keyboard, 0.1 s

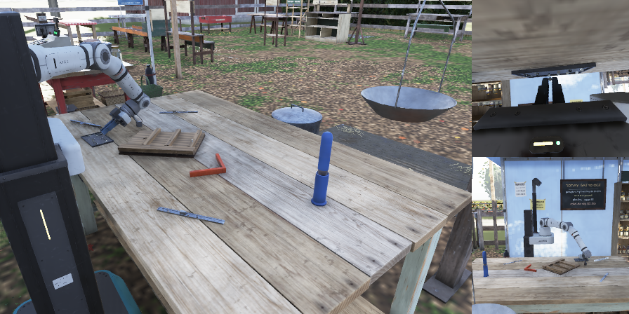R -602 547 1404, -67 49 -56, 64 -1 -77, 6. Base. Camera 578, 0 44 90, 100 0 0

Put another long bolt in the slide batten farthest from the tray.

> d13 r7 s1 i1 e1 l3 x6
